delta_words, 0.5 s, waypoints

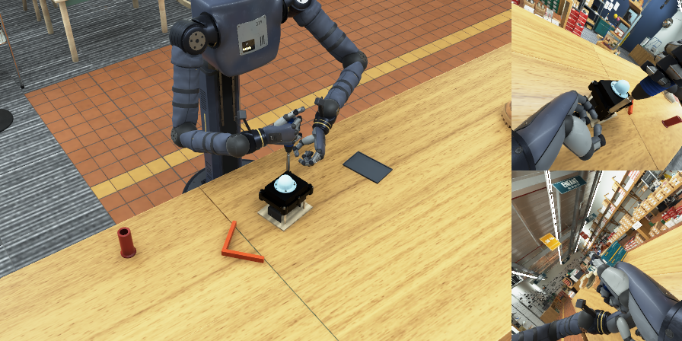R 129 1133 1514, 55 -3 83, 82 -18 -55, 0, tips 68 94 79, 21 36 74, 5 29 64, -11 27 63, -28 39 74. L 128 1310 1499, -84 41 -37, -47 -18 86, 3, tips 18 -34 106, 18 -61 108, 6 -43 74, -10 -40 66, -22 -39 59. Base. Camera 1415, 0 67 74, 100 1 0

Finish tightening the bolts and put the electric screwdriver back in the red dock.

R right 2 down 15 away 4 tipaway 0t495502501i500500495m500503495r500502495l500500497 L right 0 close 1t500499500i500501500m500500500r500500500l500499500 B500500500
